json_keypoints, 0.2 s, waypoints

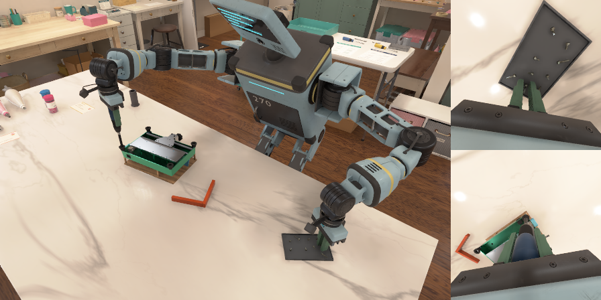R 649 -367 218, 2 0 -100, -17 -99 0, 34. L 486 461 15, 0 0 -100, -52 -85 -1, 12. Base. Camera 1126 597 827, -61 -52 -60, -65 76 1
{"right": {"points": [647.4, -367.0, 337.8, 653.9, -340.5, 217.9, 644.6, -393.8, 217.8]}, "left": {"points": [485.5, 460.2, 135.1, 477.7, 447.3, 15.0, 494.3, 474.3, 15.2]}, "base": [0.0, 0.0, 0.000]}

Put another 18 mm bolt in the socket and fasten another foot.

{"right": {"points": [648.6, -368.3, 337.8, 651.7, -358.0, 217.9, 648.3, -377.9, 217.8]}, "left": {"points": [485.4, 460.3, 134.5, 477.6, 447.3, 14.4, 494.3, 474.4, 14.6]}}
